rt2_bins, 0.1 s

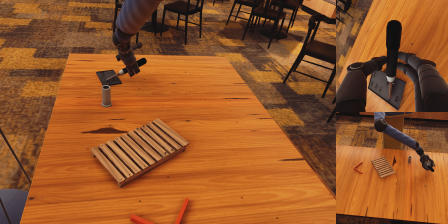R 791 184 68, 38 48 -80, 14 -88 -46, 23, tips 0 -23 176, 15 22 178, -15 22 177. Base. Camera 274 -962 708, 46 67 -58, 86 -50 10

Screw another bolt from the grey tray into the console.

0 127 128 128 128 128 128 241 128 128 128 128 128 128 128 128 128 128 128 128
